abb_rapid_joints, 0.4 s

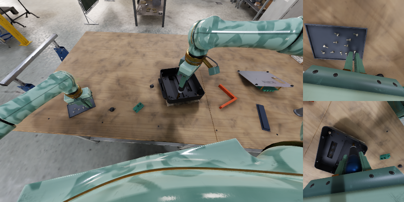R joints 105 53 -100 118 121 -100 58, 438 -225 178, 0 1 -100, -62 79 0, 34. L joints 60 48 -66 91 96 -101 -99, 503 296 16, 0 0 -100, 18 -98 0, 7. Torso joints 284. Base. Head -11 59. Camera 153 -12 543, 50 -10 -86, -19 -98 0
T_ROB_R: MoveAbsJ [104.9,53.1,-99.6,118.4,121.1,-100.3,58.0], vmax, fine, tool0;
T_ROB_R: g_MoveTo 34.0;
T_ROB_L: MoveAbsJ [60.3,47.9,-65.9,91.2,95.7,-101.2,-99.2], vmax, fine, tool0;
T_ROB_L: g_MoveTo 7.3;
Set_torso [283.6];
Set_base [0.0,0.0,0.0];
Set_head [-11.0,59.4];

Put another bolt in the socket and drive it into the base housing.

T_ROB_R: MoveAbsJ [104.3,53.1,-99.8,118.3,120.3,-99.9,57.7], vmax, fine, tool0;
T_ROB_R: g_MoveTo 0.4;
T_ROB_L: MoveAbsJ [60.2,47.8,-65.8,90.9,95.6,-101.0,-99.5], vmax, fine, tool0;
T_ROB_L: g_MoveTo 4.3;
Set_head [-11.0,59.3];
